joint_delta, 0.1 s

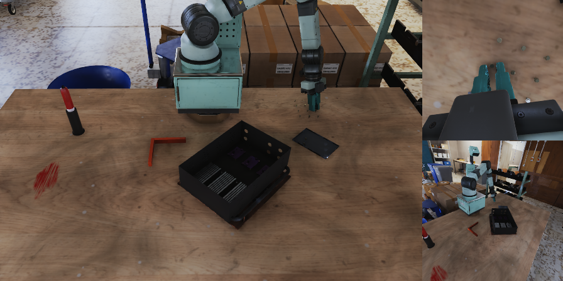R joints -106 60 -11 106 -49 12 122, 8 450 17, 29 15 -94, 47 -88 0, 14. Camera 1176 1 897, -74 1 -67, 1 100 0

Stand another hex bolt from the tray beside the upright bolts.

R501497501501500502498500
